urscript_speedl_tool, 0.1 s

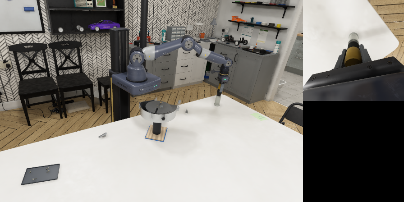R 578 637 1468, -1 100 0, 1 0 100, 36. Base. Camera 776, 2 46 89, 100 -5 0

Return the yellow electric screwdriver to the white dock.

speedl(in_tool([0.000, 0.000, 0.000, 0.00, 0.00, 0.00]), a=5)
rq_move(134)
set_base([0.000, 0.000, 0.00])
